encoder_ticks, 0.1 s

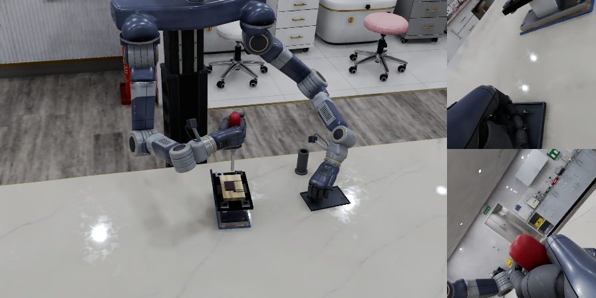R joints 14 26 -23 84 109 -92 18, 380 17 328, -77 63 10, 63 77 8, 0, tips 35 63 103, 20 35 71, 5 36 68, -9 32 63, -22 31 60. L joints 71 49 -90 71 87 -59 -70, 478 277 -2, 2 -3 -100, -49 87 -4, 0, tips 18 -39 105, 19 -53 107, 6 -43 73, -10 -40 65, -21 -39 59. Torso joints 590. Base. Camera 1620 -558 1149, -76 32 -57, 38 93 2
2212,2344,1791,3004,3285,1000,2253,0,35,63,103,20,35,71,5,36,68,-9,32,63,-22,31,60,2852,2602,1026,2857,3042,1376,1249,0,18,-39,105,19,-53,107,6,-43,73,-10,-40,65,-21,-39,59,590,0,0,2048

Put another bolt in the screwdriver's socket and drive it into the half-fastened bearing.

2212,2346,1791,3006,3283,1000,2253,0,34,65,102,22,45,55,6,45,56,-10,43,54,-21,40,48,2852,2602,1025,2854,3041,1376,1247,0,18,-43,103,20,-50,105,6,-43,70,-10,-40,63,-20,-39,56,590,0,0,2048
